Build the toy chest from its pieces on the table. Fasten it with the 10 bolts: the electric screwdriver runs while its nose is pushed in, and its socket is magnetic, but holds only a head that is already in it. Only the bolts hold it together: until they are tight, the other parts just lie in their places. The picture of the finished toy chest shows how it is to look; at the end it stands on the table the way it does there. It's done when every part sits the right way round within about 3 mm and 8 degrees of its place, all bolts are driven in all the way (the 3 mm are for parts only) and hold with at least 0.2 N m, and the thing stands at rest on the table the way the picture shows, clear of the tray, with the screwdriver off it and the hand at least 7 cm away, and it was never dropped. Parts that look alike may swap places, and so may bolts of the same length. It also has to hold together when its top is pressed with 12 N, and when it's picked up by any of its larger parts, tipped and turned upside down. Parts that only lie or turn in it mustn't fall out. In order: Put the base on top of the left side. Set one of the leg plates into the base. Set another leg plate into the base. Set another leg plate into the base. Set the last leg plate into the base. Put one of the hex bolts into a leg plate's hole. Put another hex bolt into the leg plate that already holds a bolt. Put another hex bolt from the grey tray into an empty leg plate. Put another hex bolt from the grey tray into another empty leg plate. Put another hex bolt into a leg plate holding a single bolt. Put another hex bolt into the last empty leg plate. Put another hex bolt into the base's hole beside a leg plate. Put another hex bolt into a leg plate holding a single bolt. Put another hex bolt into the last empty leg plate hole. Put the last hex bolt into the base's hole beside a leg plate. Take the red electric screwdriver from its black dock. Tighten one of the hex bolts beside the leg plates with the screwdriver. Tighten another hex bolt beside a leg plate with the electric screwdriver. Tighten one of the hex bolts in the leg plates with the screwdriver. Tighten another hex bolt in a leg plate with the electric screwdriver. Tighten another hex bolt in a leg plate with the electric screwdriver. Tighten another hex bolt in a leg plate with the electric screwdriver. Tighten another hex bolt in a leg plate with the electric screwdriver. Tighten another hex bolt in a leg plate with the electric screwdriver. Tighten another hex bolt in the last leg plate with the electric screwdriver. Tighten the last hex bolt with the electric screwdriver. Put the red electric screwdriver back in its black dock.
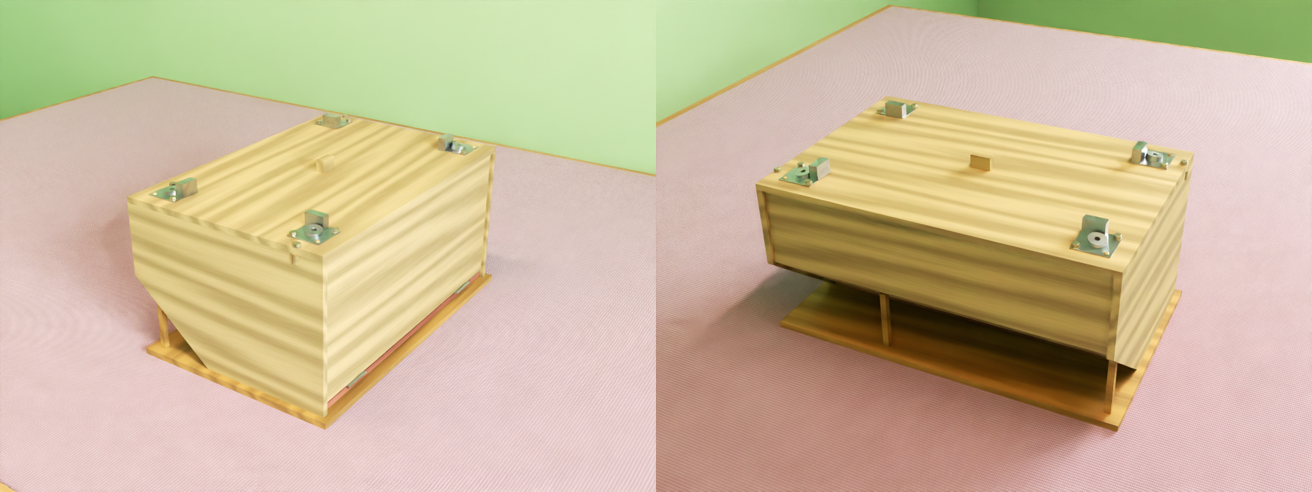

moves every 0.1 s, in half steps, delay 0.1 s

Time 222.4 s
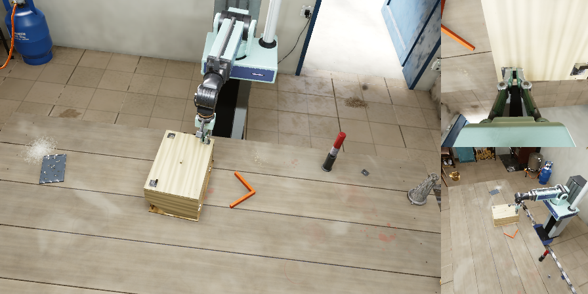C549 R507793509501600503402500520007e511734533

R502510499
R500508500
R500506500
R500504500
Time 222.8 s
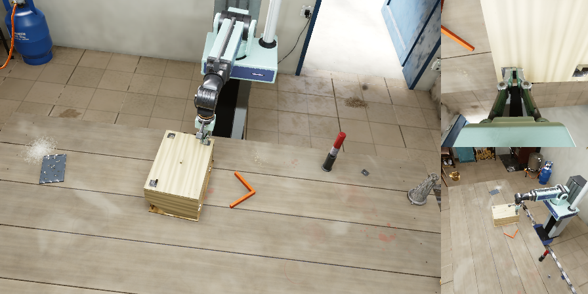C549 R507795509501600503402500520007e511735533

R499506498
hold
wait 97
R500506500500500500515
hold
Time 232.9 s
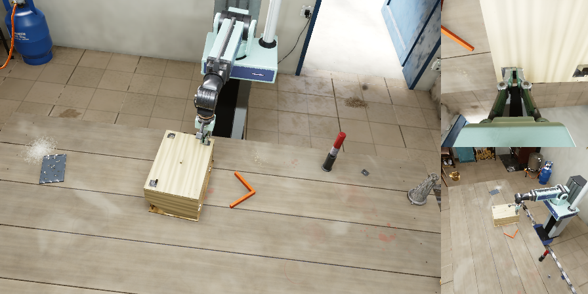C549 R507795509501600502402500520007e511736533

hold
hold
R499502498
R500484500
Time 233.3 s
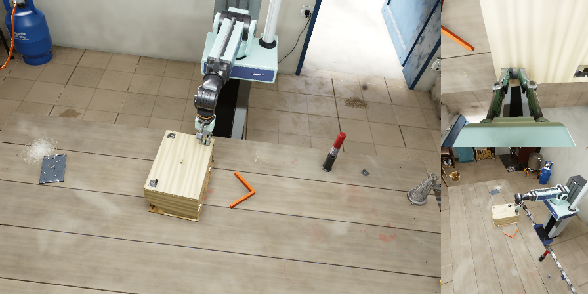C549 R507795509501600502402501520021e511736533

R503462500
R529442499501506502500
R562436497505510504500
R600448492506514505500
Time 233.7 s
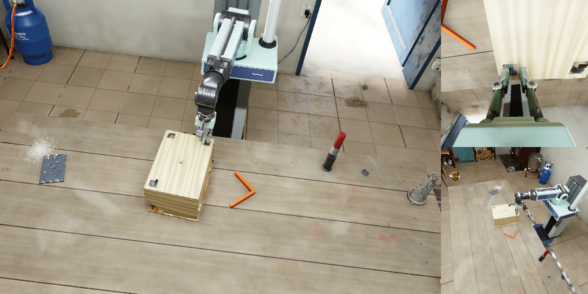C549 R508790509501600502402500521022e512732533

R622466492507514507504
R632486489506514505500
R636500487506512505500
R640508486507512503497
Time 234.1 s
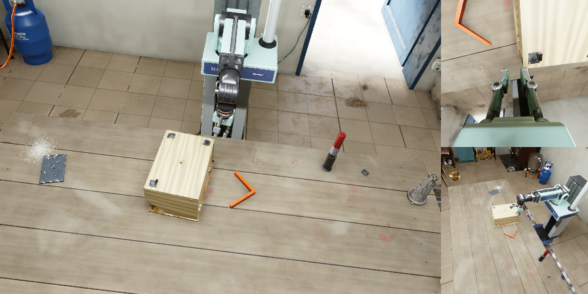C549 R526783507497600506404496528027e528726530

R643514486507512503500
R642516489507512503500
R639520489505514504500
R637522488504514502500
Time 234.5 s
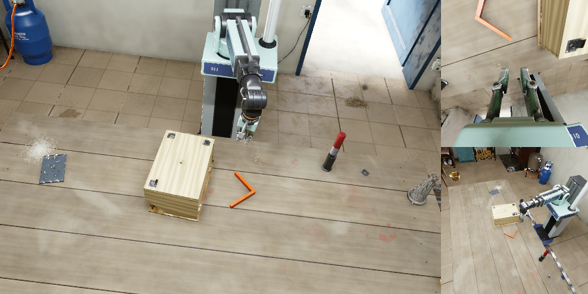C549 R550785504495599510407492535024e548728525

R637524488504514502500
R637524488506512501500
R637524488507512503500
R636526487508514501500
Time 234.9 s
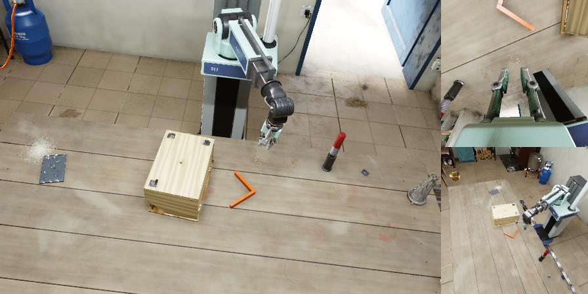C549 R573789502494599513410489542024e568731520

R634524488508514501500
R636524487508514501500
R637522486508512501500
R640522486508512501500
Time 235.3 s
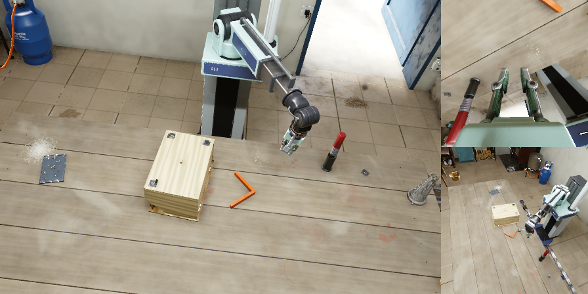C549 R598793499493598518414485549024e593736512

R642522485508512501500
R642524489506512501500
R642524492506514501500
R638528497504514499500
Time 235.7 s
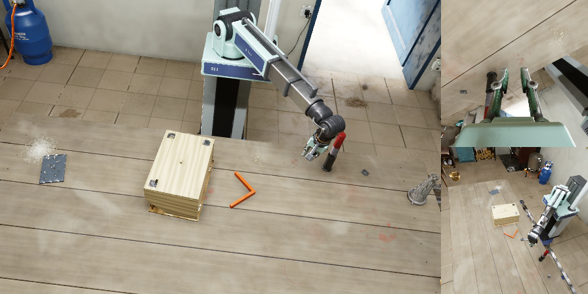C549 R622797497493597523418481554024e614740506

R636530501503514498500
R635536507499512498500
R635538514496512498500
R633542521492512496500
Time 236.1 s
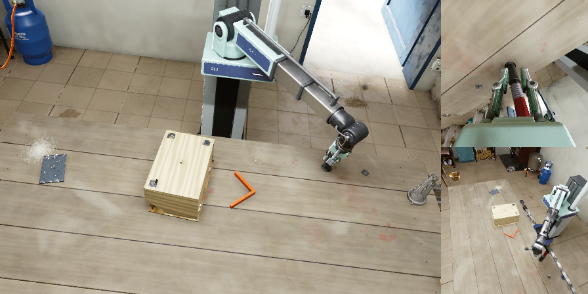C549 R642802497495597525422481559024e629743504

R629544529489514495500
R623548535485512496500
R621550542483512497500
R616554545480512497500
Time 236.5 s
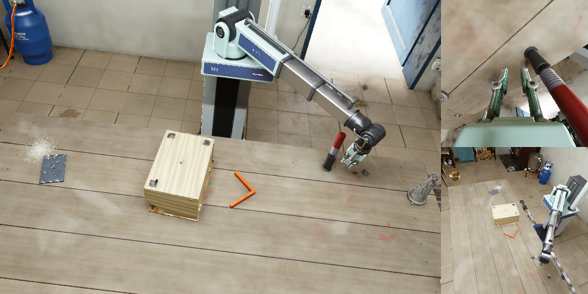C549 R664809500498598520426485566024e648749509

R611558549479514498500
R599562545480514497500
R585560540482514496500
R561552527485510496500
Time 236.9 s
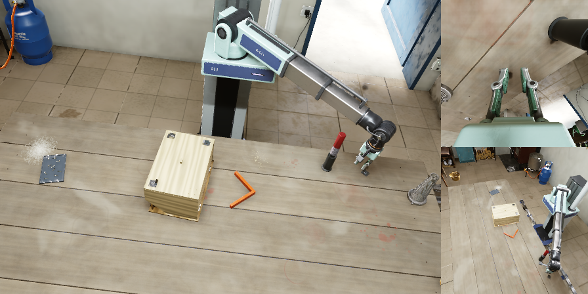C549 R684819508500600508431494573024e664757520

R540544518489508498500
R521532509493504497500
R511524505
R505516504
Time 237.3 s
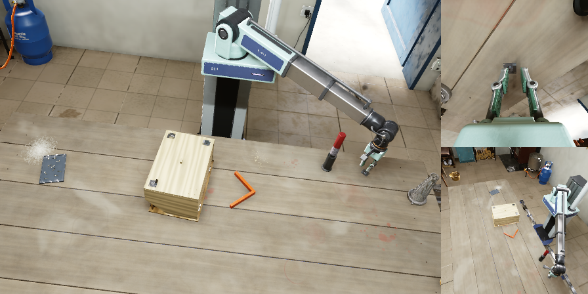C549 R692827511501600501435500576024e671764527

R502512503
hold
hold
hold
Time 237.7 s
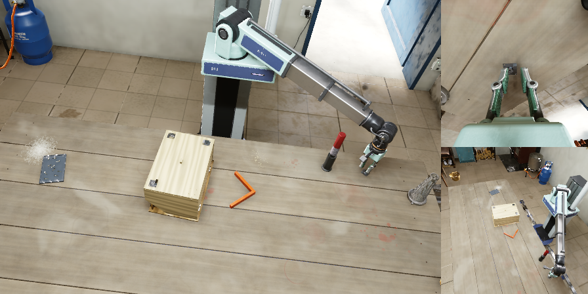C549 R693829512502600500435501576024e672766528

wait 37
R500504500
R500512503
R500518503502500499500
R501522502
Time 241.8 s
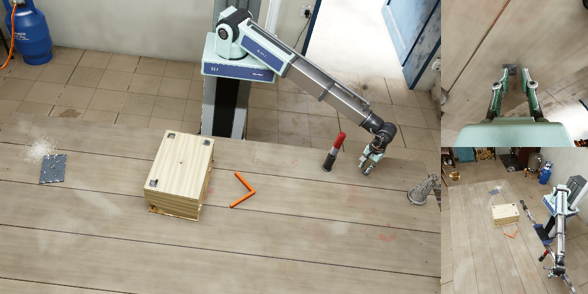C549 R693830512502600500435501576024e671767528

R500518500
R500514500
R500510500
hold
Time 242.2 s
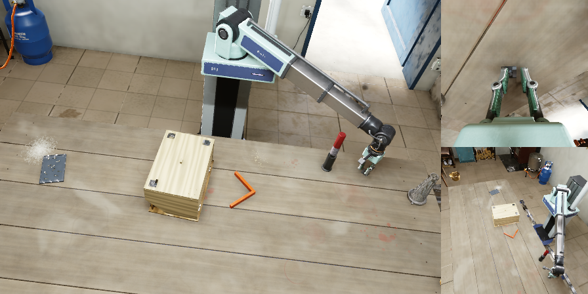C549 R693833512503600501435501576024e671769528

hold
R500500500500500500476
hold
hold
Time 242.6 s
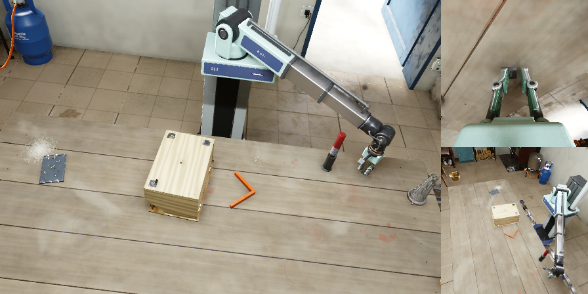C549 R693834512503600501435501576015e671770527

hold
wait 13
R498492501
R498472501
R488452494
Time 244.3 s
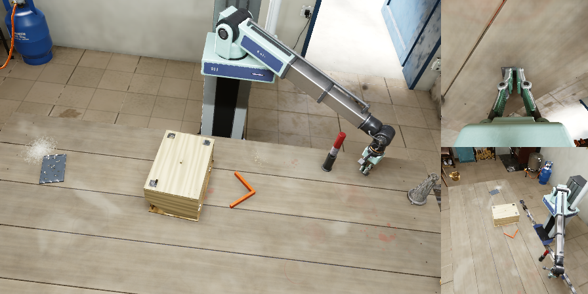C549 R693833512503600501435501576007e671769528

R462434478500504500500
R435430461500508500500
R411432448500512500500
R398440440500516500500
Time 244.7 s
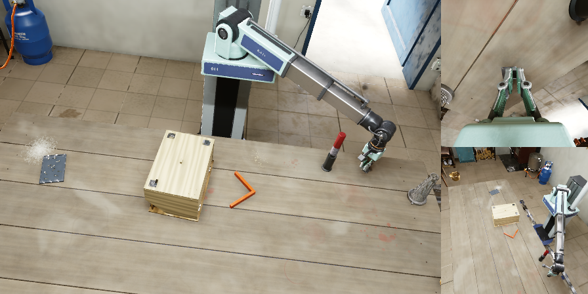C549 R686823508503600501437501578007e663759524

R393446436498518501500
R390452436498518501500
R390456436498518501500
R389460437501518502500
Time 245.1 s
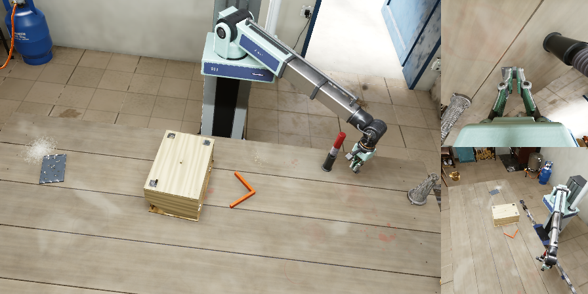C549 R668813497503600500446501584007e646751515

R384466438501518502500
R383468439500516500500
R381468440498516501500
R380468443498518501500
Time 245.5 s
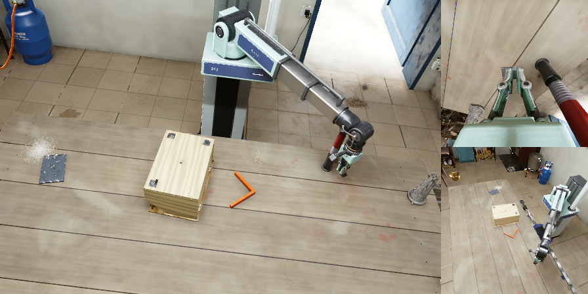C549 R648807487503600501454501589007e628746507

R378470447500518503500
R378472450500518500500
R376474451500518500500
R375474452500518500500
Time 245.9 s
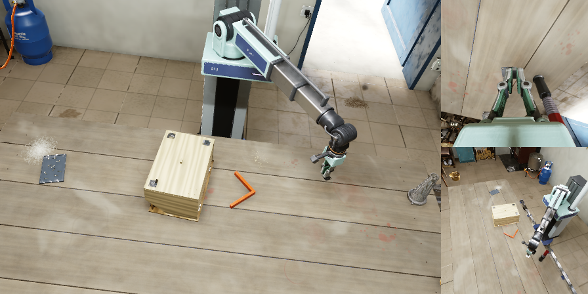C549 R627802478503600500464501593007e610742500

R376472454500518503500
R375472456500516503500
R377474458498516501500
R375476459500518500500
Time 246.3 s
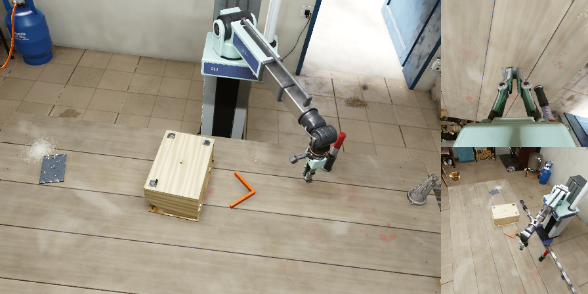C549 R608798472503600500472501596007e597739496

R373480460500518500500
R372482461501518502500
R370482463500518503500
R371482464500518503500
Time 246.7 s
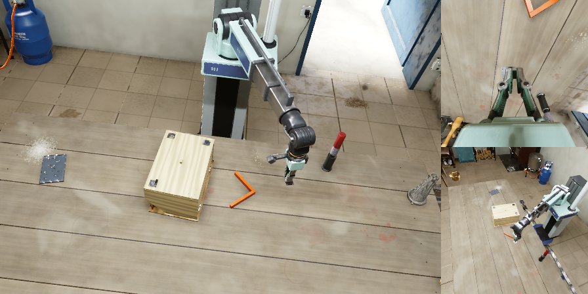C549 R587795465503600500482501598007e578736490

R371482464498518501500
R371482464500518500500
R371482467500518500500
R370482470500518500500
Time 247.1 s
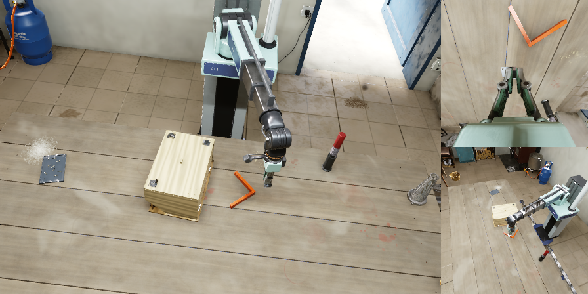C549 R565792459503600499493501600007e560733486

R371484474500516503500
R370486477500516503500
R370490480500518503500
R368492481500518500500
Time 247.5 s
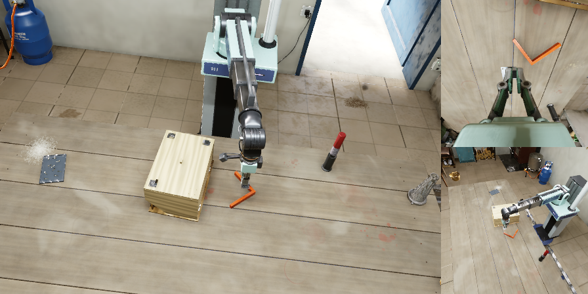C549 R543789455502600499503501600007e541731481

R366492481500518500500
R366494481500516500500
R368498481500516500500
R375502484501514502500
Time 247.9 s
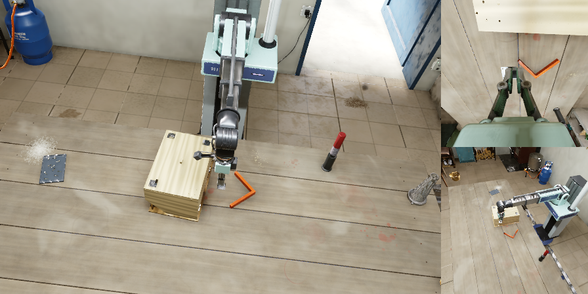C549 R517787451503600499515500599007e517729478

R390508487500510503500
R414514493500506503500
R446522497
R472526498
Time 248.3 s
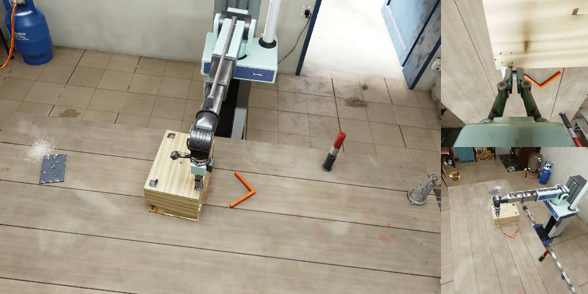C549 R500788449502600499520500598007e505730476

R489524498500500500500
R496518501
R497512500
R500508500
